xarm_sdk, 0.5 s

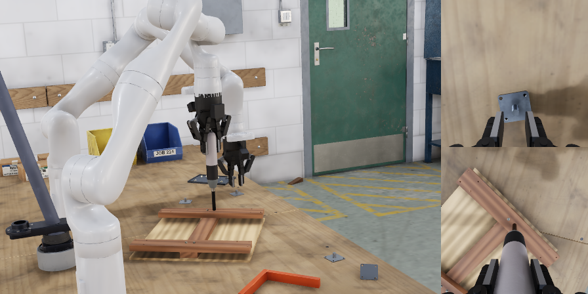R 444 109 227, 0 1 -100, 97 26 0, 32. L 601 343 52, 0 0 -100, -100 0 0, 22. Camera -75 -1509 584, 31 93 -21, 94 -33 -5
right.set_servo_cartesian([444.5, 108.7, 227.5, 180.0, -0.9, 105.0])
right.set_gripper_position(320)
left.set_servo_cartesian([601.1, 342.9, 52.3, -179.8, -0.2, -89.8])
left.set_gripper_position(219)

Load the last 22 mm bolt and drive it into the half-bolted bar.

right.set_servo_cartesian([443.6, 107.8, 221.9, 180.0, -0.7, 105.0])
right.set_gripper_position(223)
left.set_servo_cartesian([601.2, 342.7, 52.3, -179.8, -0.3, -89.8])
